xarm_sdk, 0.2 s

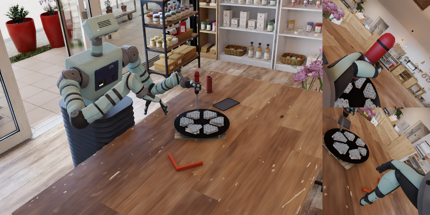R 542 -99 217, 1 0 -100, 82 57 1, 81, tips 13 -11 103, 18 87 105, 3 89 105. L 574 236 206, 63 -77 1, -77 -63 9, 0, tips 29 -53 86, 17 -30 58, 5 -30 57. Base. Camera 1442 -1170 1007, -55 68 -48, 80 60 -7
right.set_servo_cartesian([542.0, -99.5, 216.6, 179.7, 0.3, 125.0])
right.set_gripper_position(850)
right.move_thumb(13.0, -10.5, 103.0)
right.move_index(17.6, 87.4, 104.8)
right.move_middle(3.1, 89.1, 105.3)
left.set_servo_cartesian([574.5, 236.3, 205.9, 86.6, -84.9, 42.7])
left.set_gripper_position(0)
left.move_thumb(29.2, -53.1, 86.3)
left.move_index(16.7, -30.5, 58.2)
left.move_middle(5.0, -30.0, 57.3)
base.move(0.0, 0.0, 0.0)

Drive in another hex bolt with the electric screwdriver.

right.set_servo_cartesian([541.7, -99.6, 216.7, 179.7, 0.2, 125.0])
right.move_thumb(13.2, -10.6, 103.0)
right.move_index(17.6, 88.8, 104.0)
right.move_middle(3.1, 89.3, 105.2)
left.set_servo_cartesian([576.8, 239.4, 204.9, 90.5, -85.2, 39.6])
left.move_thumb(28.5, -55.7, 85.1)
left.move_index(17.7, -38.3, 48.0)
left.move_middle(4.8, -38.0, 48.3)
base.move(0.2, -0.2, 0.0)
